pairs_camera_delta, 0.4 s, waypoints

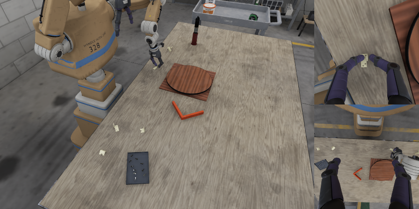R -158 -381 983, -1 70 71, 36 -66 66, 126, tips 0 -74 146, 0 74 147. L 3 -274 1392, 15 53 83, 77 47 -44, 10, tips 0 14 146, 0 -13 146. Base. Camera 824, 1 -70 -71

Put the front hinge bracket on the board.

R: position x=+0 y=+0 z=+0 rotation rx=+0.0 ry=+0.1 rz=-0.1 | L: position x=+0 y=+0 z=+0 grip=-10 thumb thumb_x=+0 thumb_y=-9 thumb_z=+0 index index_x=+0 index_y=+8 index_z=+0
